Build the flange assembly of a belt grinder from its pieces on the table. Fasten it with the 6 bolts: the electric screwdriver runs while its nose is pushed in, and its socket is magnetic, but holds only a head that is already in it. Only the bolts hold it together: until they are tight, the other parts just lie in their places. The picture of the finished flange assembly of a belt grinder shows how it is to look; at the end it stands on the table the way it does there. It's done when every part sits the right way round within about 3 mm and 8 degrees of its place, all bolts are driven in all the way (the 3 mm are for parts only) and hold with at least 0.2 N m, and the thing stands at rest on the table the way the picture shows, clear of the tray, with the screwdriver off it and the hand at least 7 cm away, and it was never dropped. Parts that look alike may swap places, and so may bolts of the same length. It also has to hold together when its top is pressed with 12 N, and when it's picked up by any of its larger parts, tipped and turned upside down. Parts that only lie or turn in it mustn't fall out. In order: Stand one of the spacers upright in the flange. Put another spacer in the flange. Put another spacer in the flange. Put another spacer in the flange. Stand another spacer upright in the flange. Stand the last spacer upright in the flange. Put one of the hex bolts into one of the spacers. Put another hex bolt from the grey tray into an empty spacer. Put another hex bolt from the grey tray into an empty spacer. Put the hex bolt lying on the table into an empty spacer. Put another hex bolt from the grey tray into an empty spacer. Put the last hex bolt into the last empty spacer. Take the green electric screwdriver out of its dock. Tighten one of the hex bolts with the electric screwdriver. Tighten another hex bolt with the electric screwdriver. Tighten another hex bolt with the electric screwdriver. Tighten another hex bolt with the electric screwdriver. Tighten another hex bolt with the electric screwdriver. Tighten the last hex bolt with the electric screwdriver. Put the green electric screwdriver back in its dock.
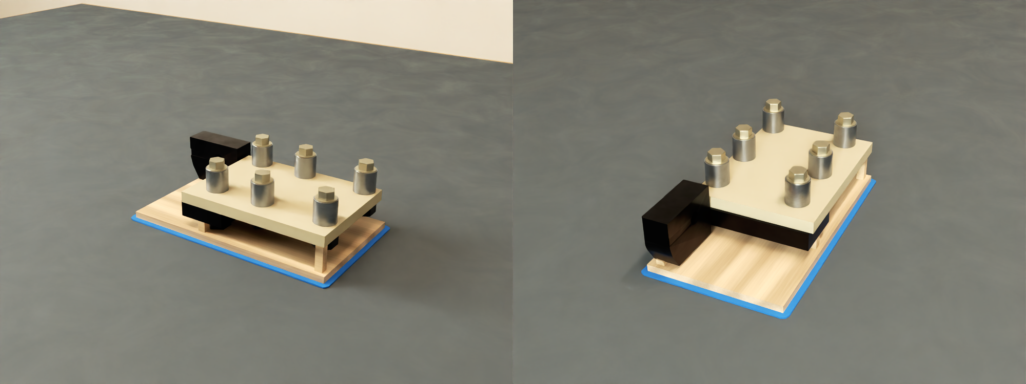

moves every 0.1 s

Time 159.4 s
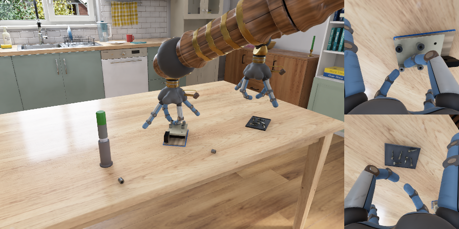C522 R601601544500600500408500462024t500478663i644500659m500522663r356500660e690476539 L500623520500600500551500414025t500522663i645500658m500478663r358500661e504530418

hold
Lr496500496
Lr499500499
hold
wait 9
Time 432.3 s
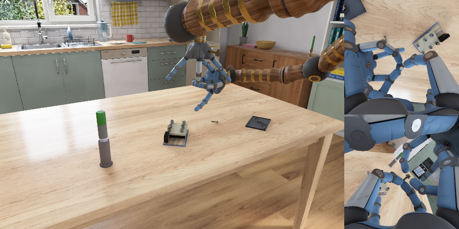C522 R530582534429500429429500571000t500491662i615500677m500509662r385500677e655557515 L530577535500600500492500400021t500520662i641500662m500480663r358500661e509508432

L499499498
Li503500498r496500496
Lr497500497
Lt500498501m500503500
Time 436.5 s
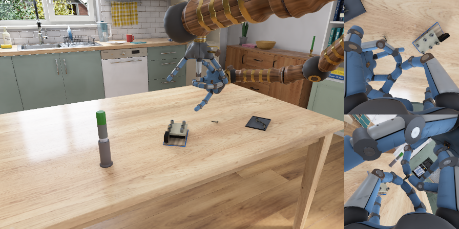C522 R530582534429500429429500571000t500491663i615500677m500509662r385500677e655557515 L530577535500600500492500400005t500513662i627500671m500488662r365500667e508508432

hold
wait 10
Lm500503498
hold
hold
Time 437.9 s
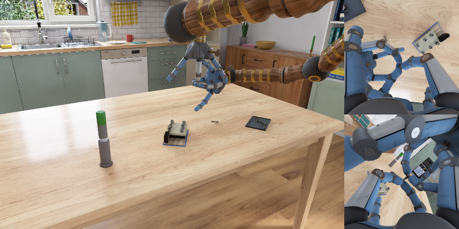C522 R530582534429500429429500571000t500491663i615500677m500509662r385500677e655557515 L530577535500600500492500400005t500512662i627500671m500488662r365500667e508508432

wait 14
Rm499495496
hold
hold
Rt500502498m500497498
R500500498t500499500m501500500 L500497499
R500503498m500501500 L500494498
R501506498t500498500m500502500 L501490498
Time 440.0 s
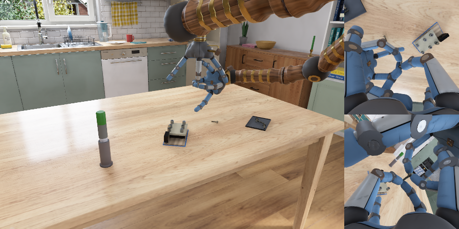C522 R530583534429500429429500571000t500490663i615500677m501509662r385500677e654557514 L530575534500600500492500400005t500512662i627500671m500487662r365500667e508508432

R505506503t500497500m500503500 L499487496
R511503510t500498500i507500497m500502500r493500497 L496484494
R518500515501501499500t500495500i516500491m500505500r485500492 L488487487
R525500517503502497500i517500491r478500488e514493507 L479493478e481500484
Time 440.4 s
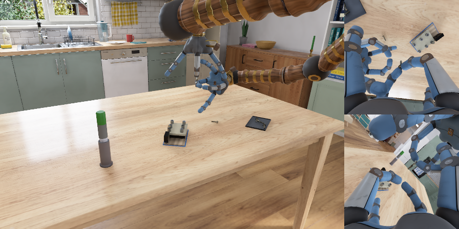C522 R536585540429502430430500571008t500486663i625500672m500513662r376500672e655557515 L526570531500600500492500400004t500512662i627500671m500488662r365500667e505506429

R527501511506504494500i516500490r482500489 L474502475500503500500
R527501502509507490500i513500491r486500491e542508493 L475508477500506500500
R526501495510509488500i512500491r490500492 L478513480499509500500
R527501493511510486500i509500493 L481518482499512500500
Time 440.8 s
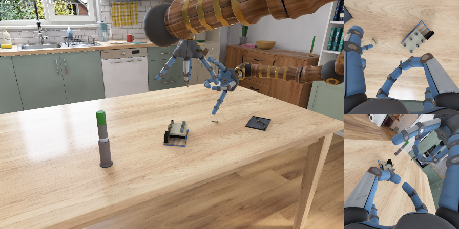C522 R547587541423522440439500579012t500484663i641500661m500516662r357500660e674560512 L516574522500600500481500402004t500512662i627500671m500488662r364500666e496509420

R528502492511510484500i506500495 L484523484500516500500
R529504491511511483500i503500497r496500496e549493491 L484527485500519500500e493510488
R531505490512513481500 L483532485500521500500
R534506489512514478500 L482536485500523500500
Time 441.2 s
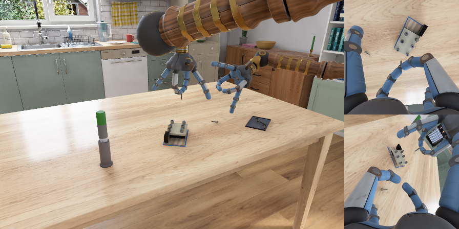C522 R560590538424552462455500589012t500484663i645500658m500516662r357500660e697558506 L509588516500600500452500412004t500512662i627500671m500488662r364500666e492515413

R534507489510516477500 L482537484500525500500
R534508492508518477500 L482535484500524500500e496511488
R534510493506519478500 L484531486500521500500
R534513494504521479500 L487525489500518500500
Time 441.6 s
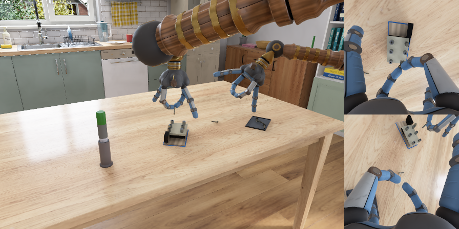C522 R576596536439578489482500598012t500484663i646500657m500516662r357500660e715548505 L502603510500600499425499434004t500512662i627500671m500488662r364500666e490520407

R533515494502522481500 L491518493501513500500
R533516495501523482500 L493511495501508500500
R533517498499525482500 L497505496500504500500
R531518499497526483500
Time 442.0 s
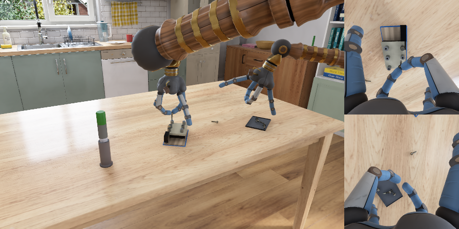C522 R591604536461592507519500598012t500484663i646500657m500516662r357500660e719546503 L499607508500600499418500442004t500512662i627500671m500488662r364500666e490523405

R531519499496525484500e492504504 L500499499
R532519500494525484500
R531519501493526484500
R530519501492525485500
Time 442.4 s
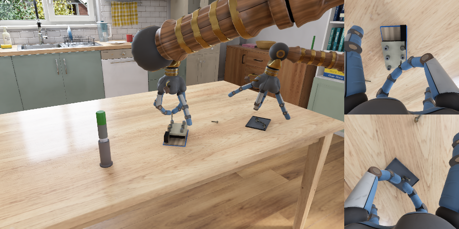C522 R606612537485598509555500584012t500484663i646500657m500516662r357500660e717549502 L499607508500600499418500442004t500512662i627500671m500488662r364500666e490523405

R528517500492522488500e489505502
R524513500492519490500
R517510500494514493500
R510507499496508495500
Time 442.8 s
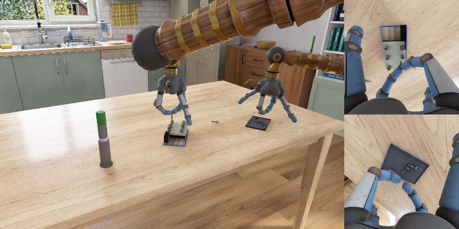C522 R615618537499600501574500567012t500484663i646500657m500516662r357500660e715551501 L499607508500600499418500442004t500512662i627500671m500488662r364500666e490523405

R505503499498504497500
R502500499499501499500
hold
hold
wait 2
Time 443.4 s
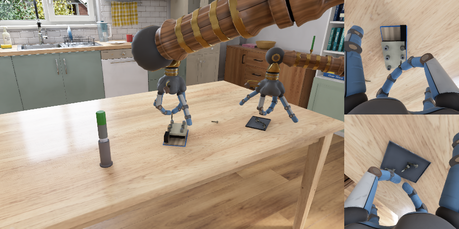C522 R616619537501600500575500566012t500484663i646500657m500516662r357500660e714552502 L499607508500600499418500442004t500512662i627500671m500488662r364500666e490523405

Lm500503498
hold
hold
hold
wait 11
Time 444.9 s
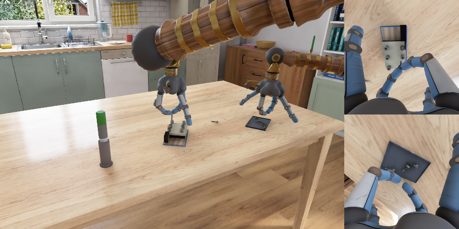C522 R616619537501600500575500566012t500484663i646500657m500516662r357500660e714552502 L499607508500600499418500442004t500512662i627500671m500488662r364500666e490523405

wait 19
Lm499503498
hold
hold
hold
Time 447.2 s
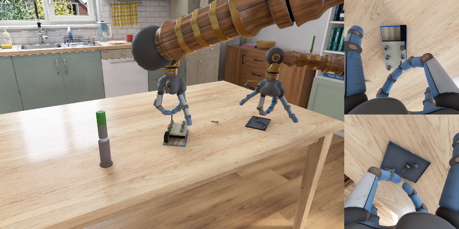C522 R616619537501600500575500566012t500484663i646500657m500516662r357500660e714552502 L499607508500600499418500442004t500512662i627500671m500488662r364500666e490523405

hold
Lm500503498
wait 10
Lm501503498
hold
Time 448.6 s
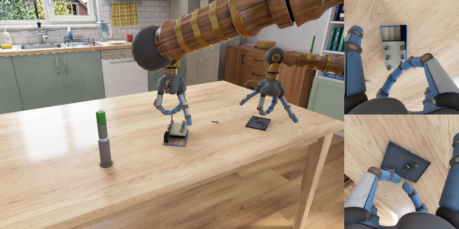C522 R616619537501600500575500566012t500484663i646500657m500516662r357500660e714552502 L499607508500600499418500442004t500512662i627500671m500488662r364500666e490523405

hold
hold
hold
Lm499503498
hold
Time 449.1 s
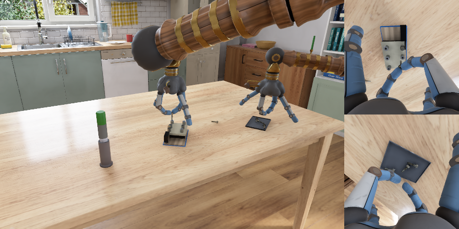C522 R616619537501600500575500566012t500484663i646500657m500516662r357500660e714552502 L499607508500600499418500442004t500512662i627500671m500488662r364500666e490523405

hold
hold
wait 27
Lm500503499
hold
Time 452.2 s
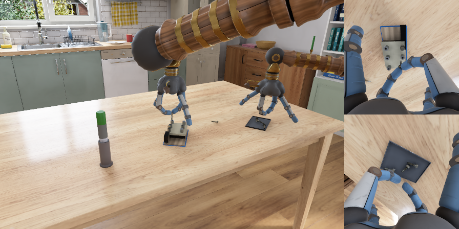C522 R616619537501600500575500566012t500484663i646500657m500516662r357500660e714552502 L499607508500600499418500442004t500512662i627500671m500488662r364500666e490523405

hold
Lm500503498
Lt500497499
hold
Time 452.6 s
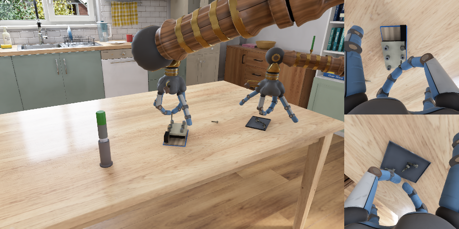C522 R616619537501600500575500566012t500484663i646500657m500516662r357500660e714552502 L499607508500600499418500442004t500512662i627500671m500489662r364500666e490523405

hold
Lm500504498
hold
hold
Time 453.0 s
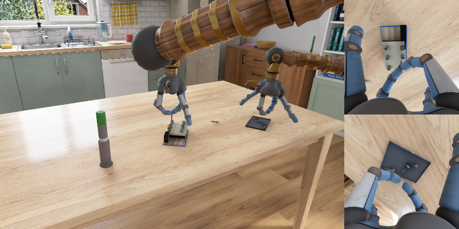C522 R616619537501600500575500566012t500484663i646500657m500516662r357500660e714552502 L499607508500600499418500442002t500511662i627500671m500489662r364500666e490523405

hold
hold
Lt500497498
hold
hold
